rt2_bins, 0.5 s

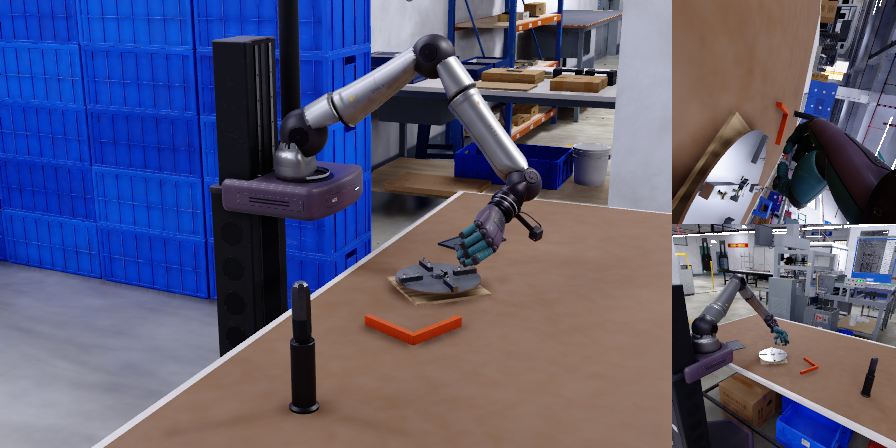R 494 -144 76, -73 -39 -57, 48 -88 -2, 4, tips 17 33 106, 18 61 107, 6 43 74, -10 40 66, -21 39 59. Base. Camera 1057 -1810 682, -43 86 -29, 89 45 -1

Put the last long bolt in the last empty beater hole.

0 118 160 139 136 103 123 255 129 133 126 129 123 126 129 128 126 128 128 126 128 129 126 128 128 128
